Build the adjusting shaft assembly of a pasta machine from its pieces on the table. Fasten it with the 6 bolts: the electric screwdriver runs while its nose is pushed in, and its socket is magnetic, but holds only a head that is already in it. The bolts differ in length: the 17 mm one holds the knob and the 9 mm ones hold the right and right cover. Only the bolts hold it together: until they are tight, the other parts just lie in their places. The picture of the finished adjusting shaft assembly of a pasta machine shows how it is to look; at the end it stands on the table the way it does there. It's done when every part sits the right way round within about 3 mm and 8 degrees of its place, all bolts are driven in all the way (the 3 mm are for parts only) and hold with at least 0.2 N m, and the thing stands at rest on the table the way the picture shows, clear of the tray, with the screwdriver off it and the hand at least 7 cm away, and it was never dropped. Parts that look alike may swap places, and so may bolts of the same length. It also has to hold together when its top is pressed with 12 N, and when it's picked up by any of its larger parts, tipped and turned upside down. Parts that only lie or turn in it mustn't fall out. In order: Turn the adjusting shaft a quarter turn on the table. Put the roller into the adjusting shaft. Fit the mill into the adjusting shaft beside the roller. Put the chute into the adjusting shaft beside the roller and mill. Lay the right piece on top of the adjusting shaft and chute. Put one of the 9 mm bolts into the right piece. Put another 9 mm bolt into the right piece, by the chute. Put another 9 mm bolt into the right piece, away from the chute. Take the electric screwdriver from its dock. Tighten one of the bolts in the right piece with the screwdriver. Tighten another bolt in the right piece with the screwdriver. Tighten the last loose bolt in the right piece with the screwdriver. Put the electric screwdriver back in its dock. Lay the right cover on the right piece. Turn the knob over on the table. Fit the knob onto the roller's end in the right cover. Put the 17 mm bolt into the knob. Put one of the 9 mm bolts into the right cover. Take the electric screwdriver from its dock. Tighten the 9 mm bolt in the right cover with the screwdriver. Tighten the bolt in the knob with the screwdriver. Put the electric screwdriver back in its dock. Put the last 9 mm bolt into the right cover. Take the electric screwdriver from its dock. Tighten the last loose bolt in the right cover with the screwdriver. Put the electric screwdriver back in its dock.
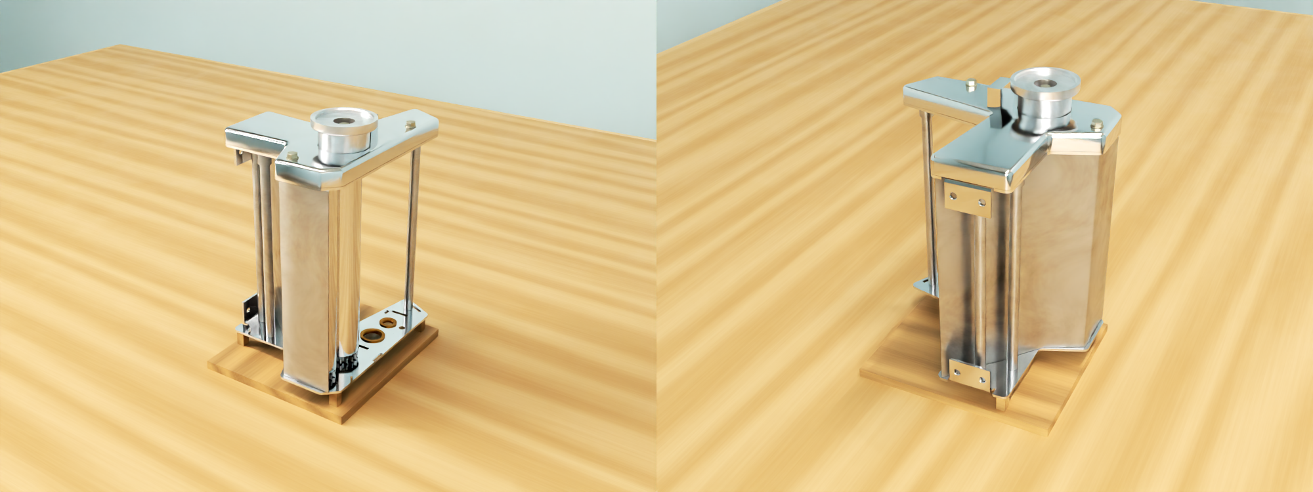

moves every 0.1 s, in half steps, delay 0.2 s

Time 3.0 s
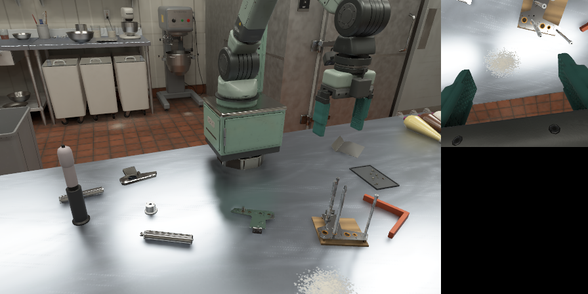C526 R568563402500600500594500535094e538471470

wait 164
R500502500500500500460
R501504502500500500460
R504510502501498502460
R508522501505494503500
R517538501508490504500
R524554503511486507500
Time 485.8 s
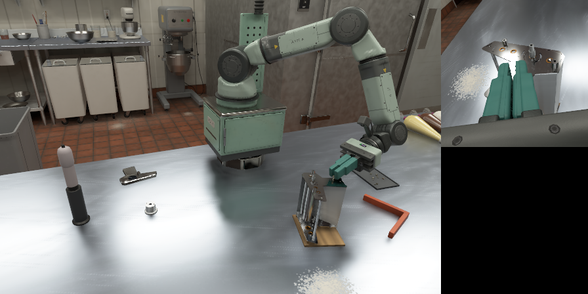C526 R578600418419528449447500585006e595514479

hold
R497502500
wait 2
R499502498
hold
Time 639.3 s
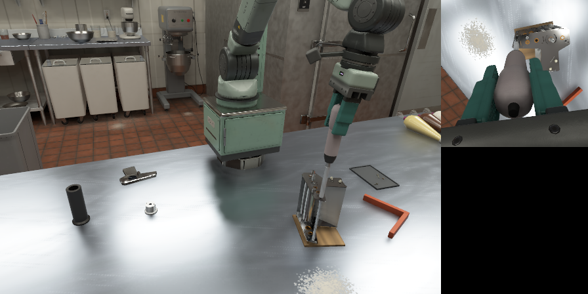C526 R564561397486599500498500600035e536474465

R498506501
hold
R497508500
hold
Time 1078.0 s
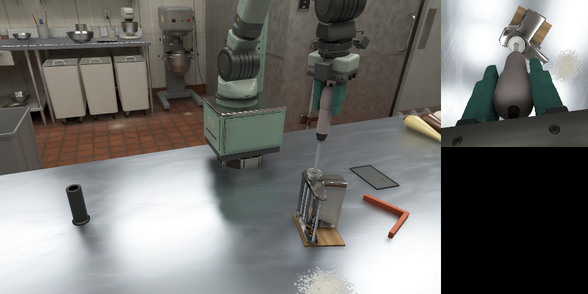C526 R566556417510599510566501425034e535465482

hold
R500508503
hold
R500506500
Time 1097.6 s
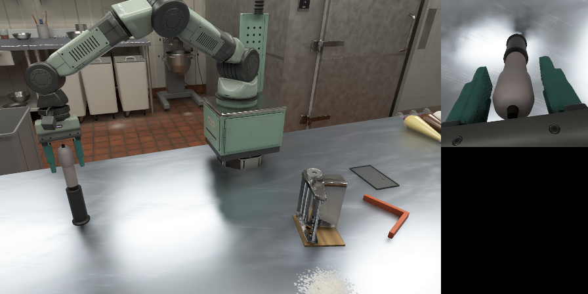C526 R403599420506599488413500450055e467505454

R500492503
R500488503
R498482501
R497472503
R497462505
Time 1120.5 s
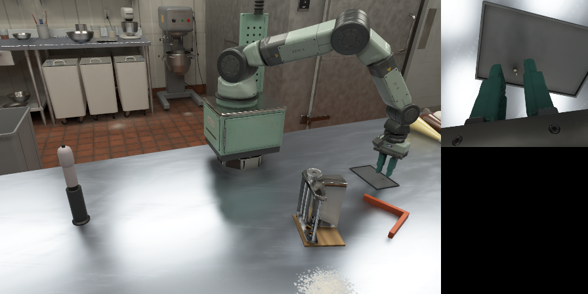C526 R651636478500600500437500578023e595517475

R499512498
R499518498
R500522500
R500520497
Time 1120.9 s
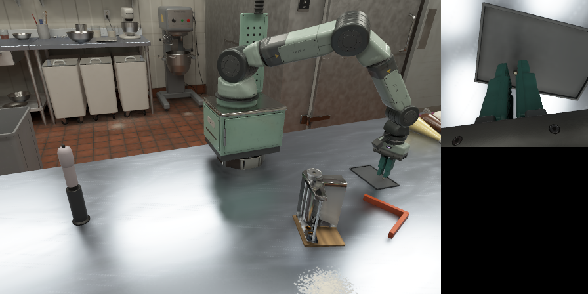C526 R650638477500600500437500578010e595518475

R500516497
R499510498
R498506501
hold
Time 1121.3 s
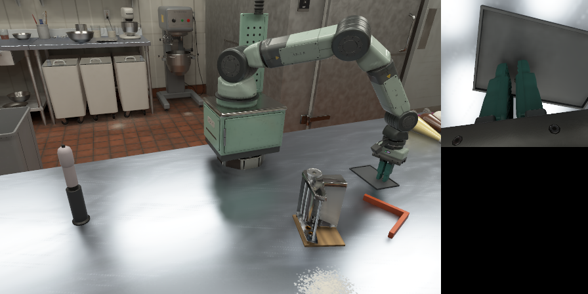C526 R650642477500600500437500578010e596521475

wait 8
R500502500
R500504500
R498504501
R498504501
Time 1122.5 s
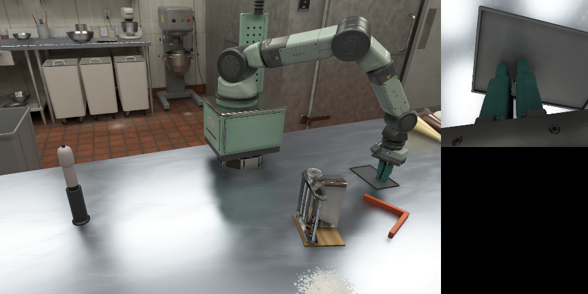C526 R650642477500600500437500578010e596522475

R500504500
R500500500
hold
hold
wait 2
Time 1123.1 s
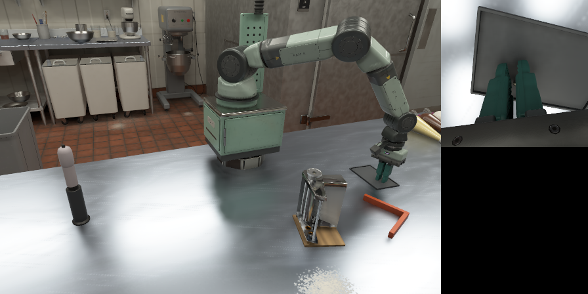C526 R650643477500600500437500578010e596522475

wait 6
R502500499498500501489
hold
R500500500500500500500
hold
hold
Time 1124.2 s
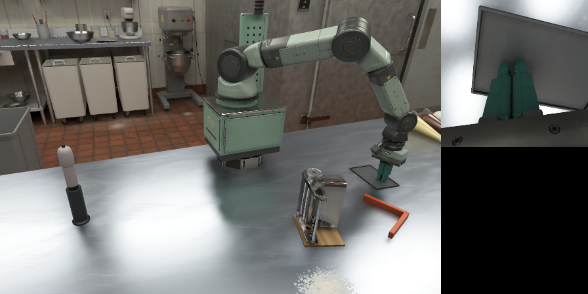C526 R650643477499600500437500578006e596522475

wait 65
R500498500
R500492500
R497482497498500501500
R491472489495500504500
R478462477491498508500
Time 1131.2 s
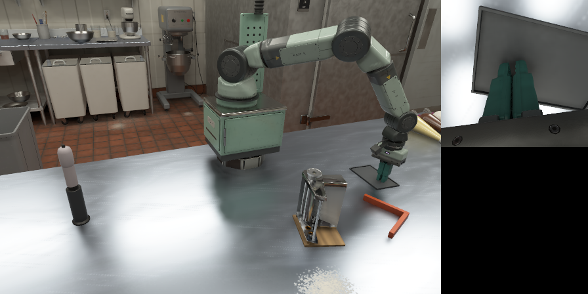C526 R650642477499600500437500578006e596522475

R464454467486496514500
R452450459483496520500
R441448453477496522500
R432448448474494525500
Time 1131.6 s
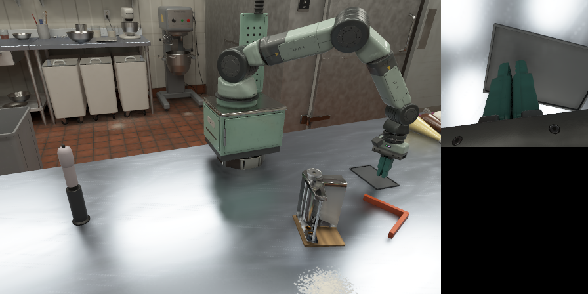C526 R646634472494600494436501577006e594515476

R432450448475494526500
R432450448475496526500
R432450448474496525500
R433448449472494526500
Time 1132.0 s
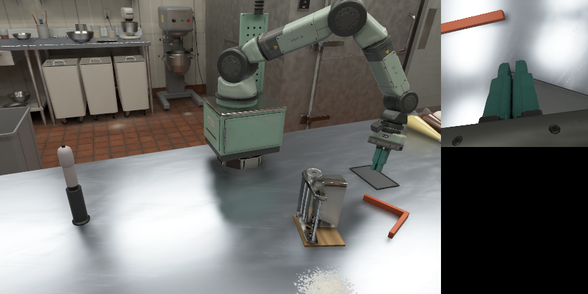C526 R632623462478594476432503574006e592505481

R436448449472494526500
R437448451474496525500
R437446451474496525500
R437446451474496525500
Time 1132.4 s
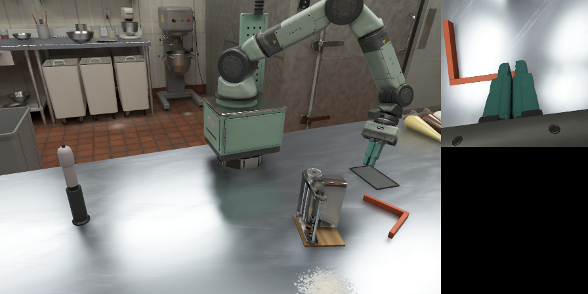C526 R618612451463582457429504570006e590499486

R437442451472496526500
R438442455474496525500
R440446457474494525500
R441454455474494525500
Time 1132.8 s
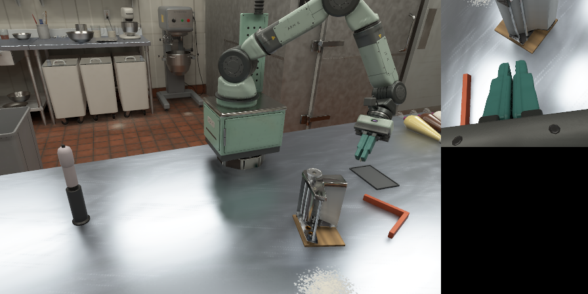C526 R604600440451564442426504567006e589495490

R441464455474496525500
R437476457477496525500
R441488461480496522500
R454496471483498517500
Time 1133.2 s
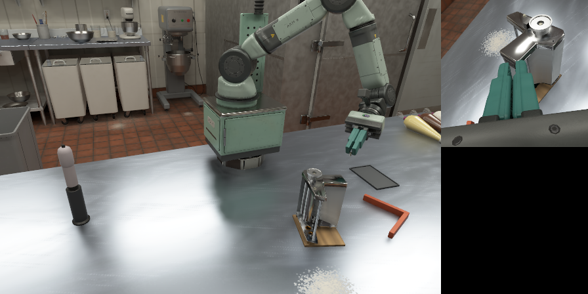C526 R591589430443542429423503564006e589494493

R468502480488498513500
R480504488494498508500
R490502495498500504500
hold
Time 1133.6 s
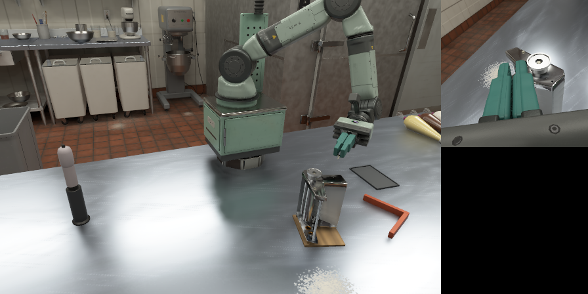C526 R581588423440525424421500562006e592499492

hold
R500502500
hold
hold
hold
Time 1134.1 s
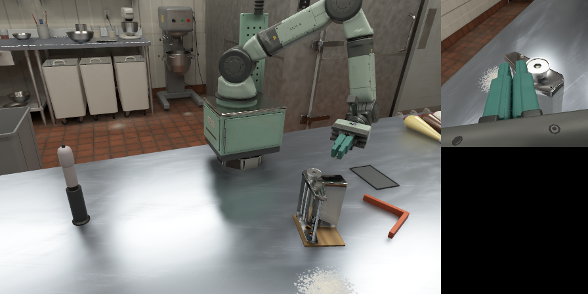C526 R579588423440523423421499562006e593500492

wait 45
R497500500
R490502501
R483506501
R473512505
R465518506
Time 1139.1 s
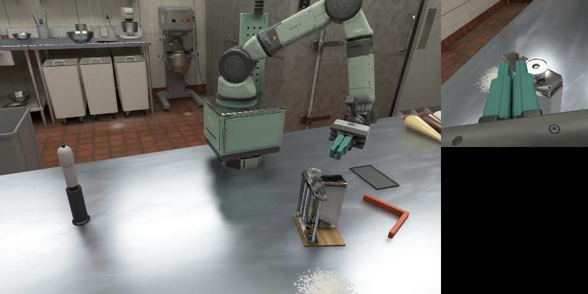C526 R578589423440523423421499562006e593500492

R461522507
R464524507
R473522505
R481516503
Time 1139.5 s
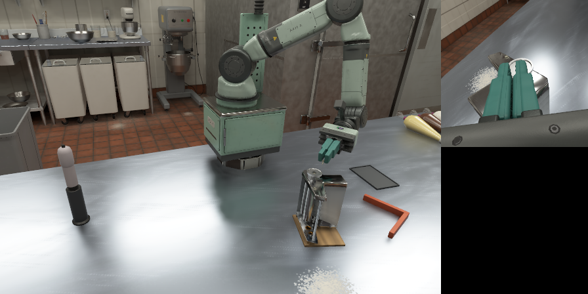C526 R571593424440523423421499561006e593501491

R491512502
R497508500
hold
hold
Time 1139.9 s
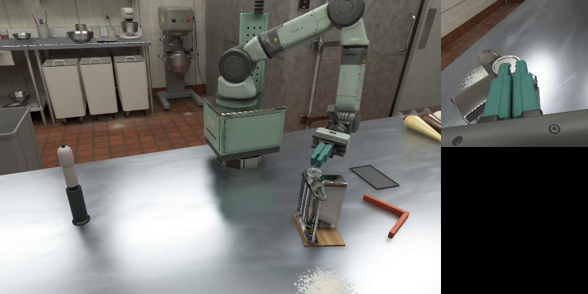C526 R567596424440523423421499562006e595504490

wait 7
R500502500
R500504500
R500504500
R500504500
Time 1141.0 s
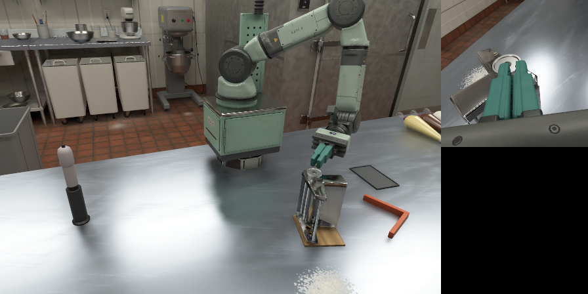C526 R567597424440523423421499562006e595504490

R500504500
R500504500
R500504500
R500504500
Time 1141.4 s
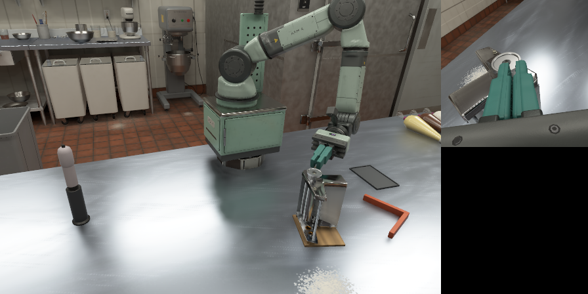C526 R567597424440523423421499562006e595505490

R500500500
hold
hold
hold
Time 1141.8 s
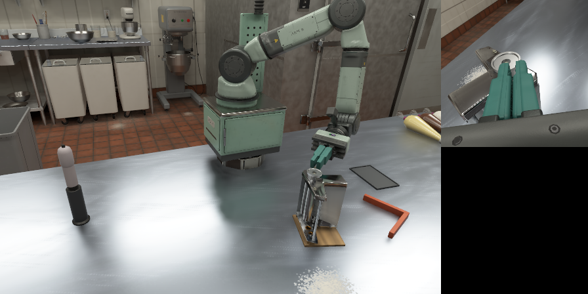C526 R567598424440523423421500562006e596505490

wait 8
R498500501
R497502503
hold
R498502501
R497502500500500500500
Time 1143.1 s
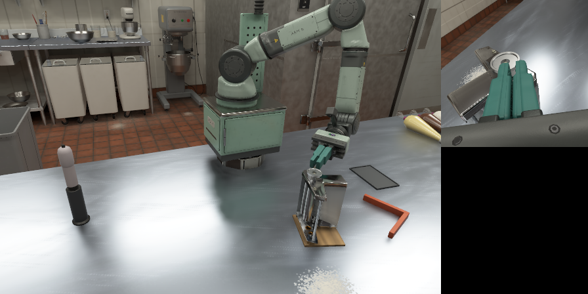C526 R567598425440523423421500562006e595505490

hold
R499502498
hold
R499500498
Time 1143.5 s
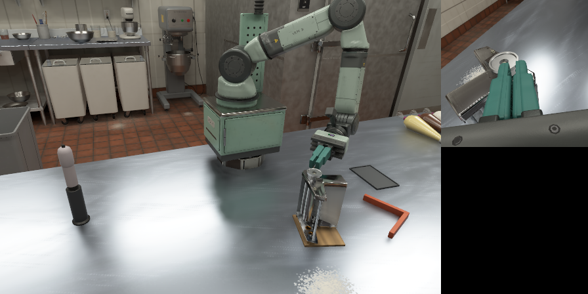C526 R567598425440523423421500561006e596506490

R499500498
R499502498
R500502500
R500502500
hold
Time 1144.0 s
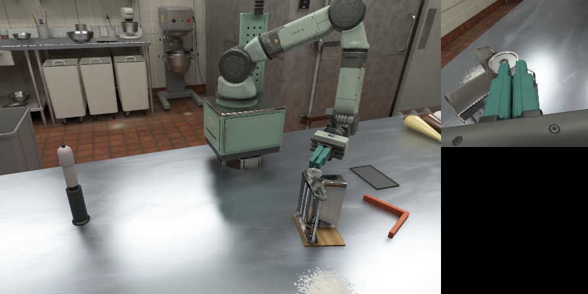C526 R566598424440523423421500561006e596506490

R500502500
hold
hold
hold
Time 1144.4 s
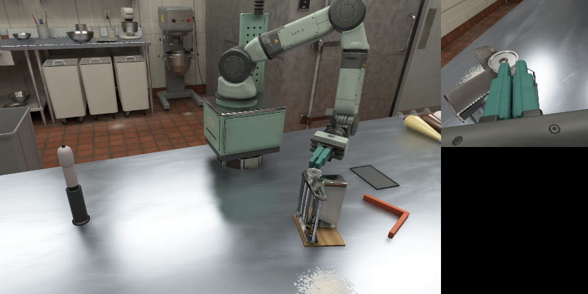C526 R566599424440523423421500561006e596506490

hold
hold
hold
hold
hold
hold
hold
R501502502
hold
hold
R500502500
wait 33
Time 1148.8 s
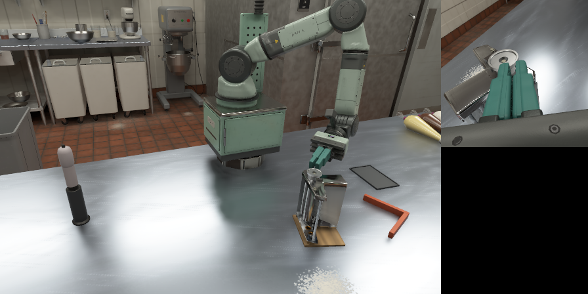C526 R567599424440523423421500561006e596507490

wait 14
R500502500500500500514
R500502500500500500506
hold
hold
hold
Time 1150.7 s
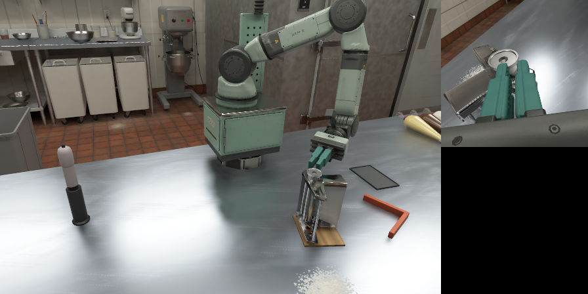C526 R567599425440522423421500561017e596507490

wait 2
R500498500
R500494500
R500486500
R500476500
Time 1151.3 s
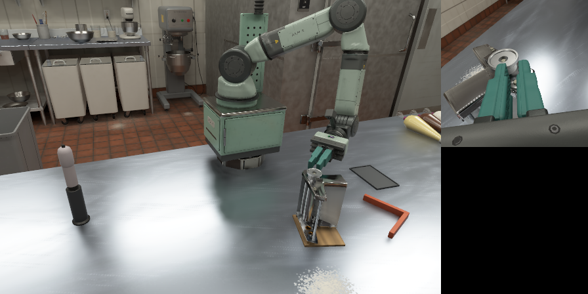C526 R567599424440523423421500561012e596507490

R500470500
R500472500
R499476498
R499478498
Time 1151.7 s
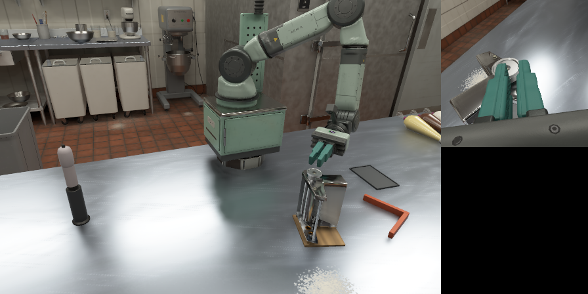C526 R567594424440523423421500561012e594503491

R498488501
hold
R500498500
hold
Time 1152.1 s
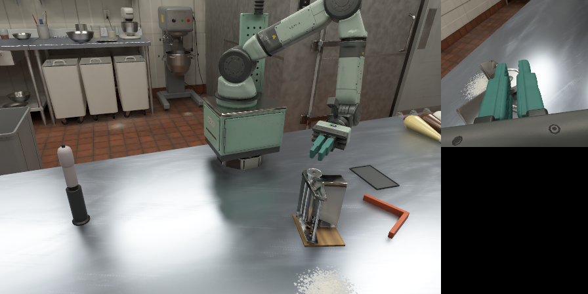C526 R566590424440523423421500561012e592499492

R500500500
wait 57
R499500498500500500540
R496500498502502499540
R488498495503506497540
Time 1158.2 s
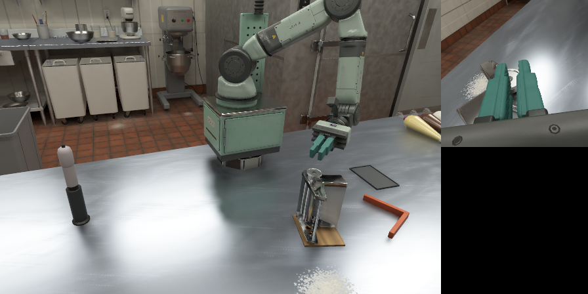C526 R566590424440523423421500561012e592499492

R475498489503510495540
R459498482505516493529
R444494477508524491500
R434492472510530487500
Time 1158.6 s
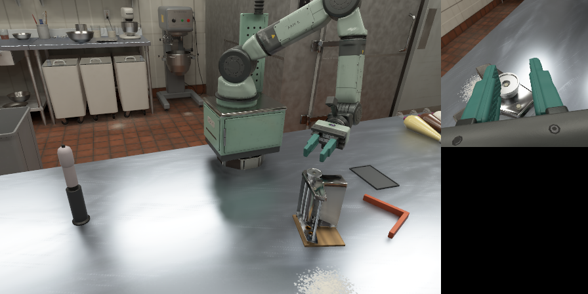C526 R564590423438525426424500565042e590497490

R430494473508532485500
R425496477508532485500
R418496478510532484500
R418496478510530484500
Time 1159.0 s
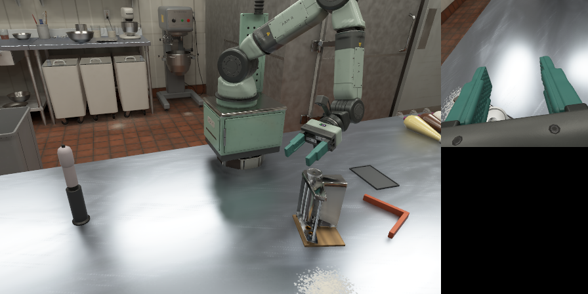C526 R550589418427535442439502579056e582492481

R415494477509532482500
R414492479507532484500
R409492480507532484500
R409492483506530482500
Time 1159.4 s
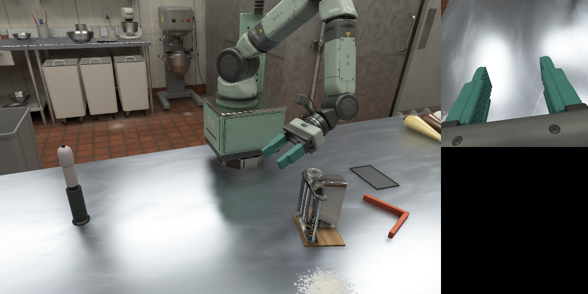C526 R532588413420548463459502591056e570487471

R408490484504530480500
R405490486504530480500
R405492486504528480500
R403492488503526482500
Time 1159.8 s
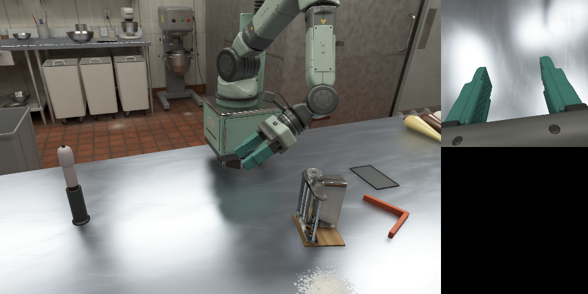C526 R513586409421560484482502598056e555483463

R404492489501526483500
R403490493500526482500
R408492497500524482500
R408492500499524483500
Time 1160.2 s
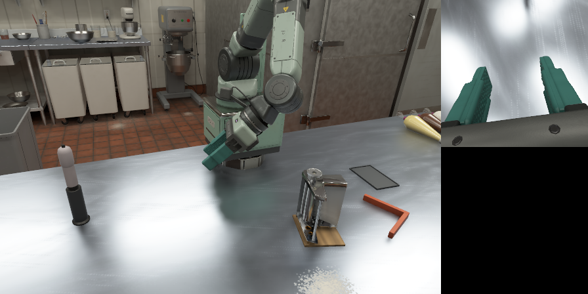C526 R492584407429570502503500600056e539480458

R405494502497524481500
R407494505497522481500
R409492507496522483500
R404490508494522484500
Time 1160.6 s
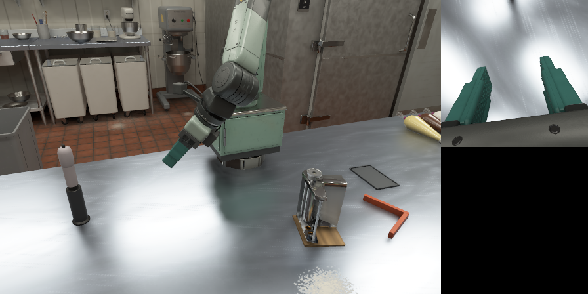C526 R471583407441580513521499598056e523479455

R407492508494520484500
R413496511493518482500
R408498515493520482500
R409496517491520484500
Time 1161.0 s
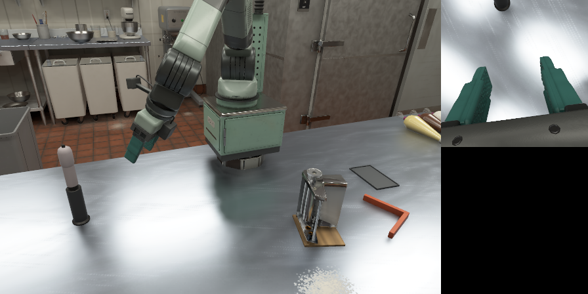C526 R452581408455587519537499593056e508480455

R413494518491518484500
R412494523489518483500
R409494525489518483500
R410494527489518483500
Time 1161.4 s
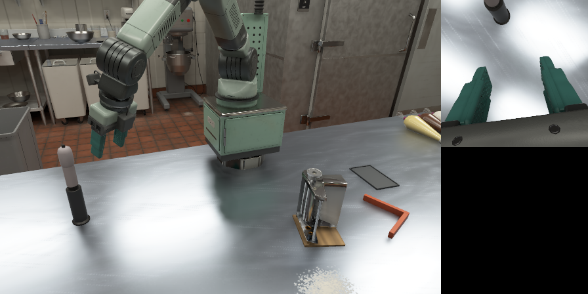C526 R432580412469593519550498587056e492483457

R417496526487516485500
R429496524487514488500
R443496519489510491500
R463500513495506494500
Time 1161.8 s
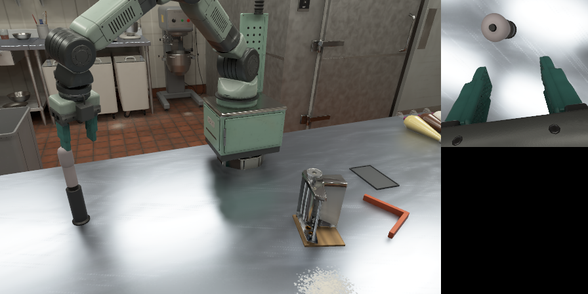C526 R414579417483598514561499580056e476488462

R481500506497504497500
R493502501
R497500500
hold
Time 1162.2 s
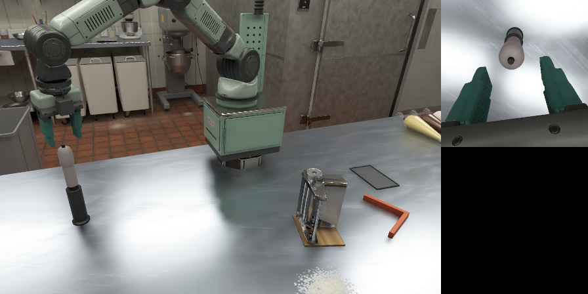C526 R405579420489599510565499576056e468491464

hold
hold
hold
hold
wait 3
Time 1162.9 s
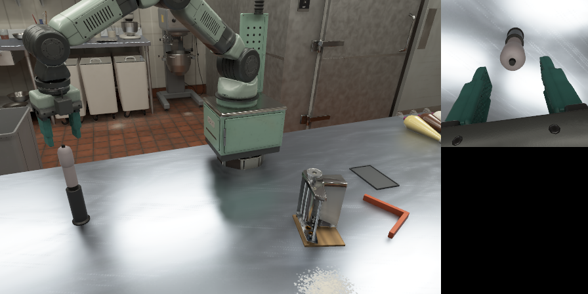C526 R404579420489599510565500576056e468491464

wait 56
R500504500
R497512500
R497522500
R497530500497500500500
R497538503
R494542505
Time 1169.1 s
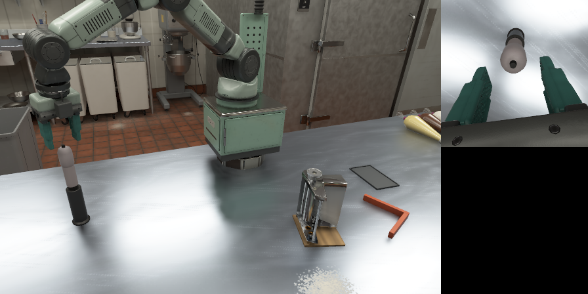C526 R404581420489599510565500576056e468493464

R493544504
R493540504
R494536502
R498530501
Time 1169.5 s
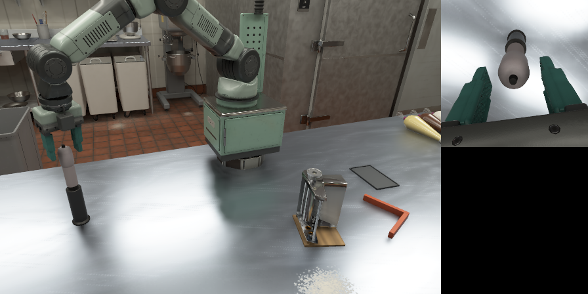C526 R403590420489599509565500576056e465496463

R499524498
R497520500
R498512501
R498506501
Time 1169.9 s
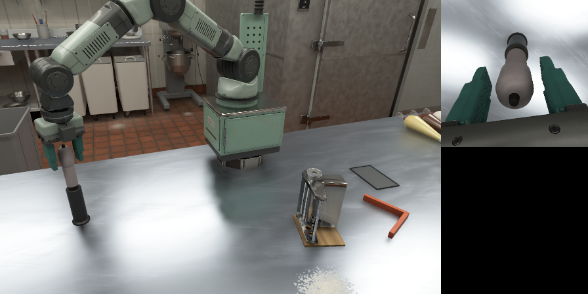C526 R402597421489599509565500576056e463499462

hold
R500502500
R500500500500500500460
R500500500500500500460
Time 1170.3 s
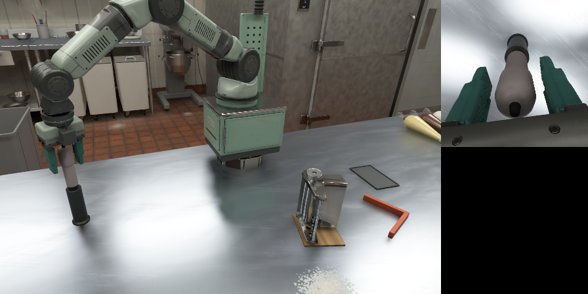C526 R402598421489599509565500576056e463500461

R500500500500500500460
hold
R500500500500500500460
hold
hold
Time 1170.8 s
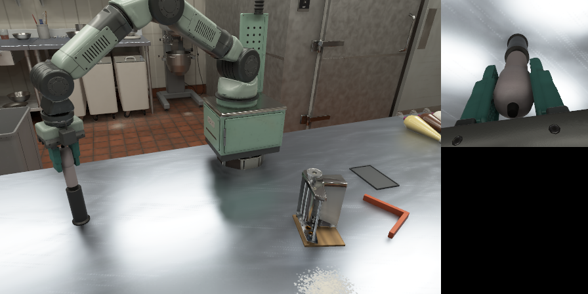C526 R402598421489599509565500576035e463500461

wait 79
R500498500
R500492500
R498482501
R498466501
R498450501
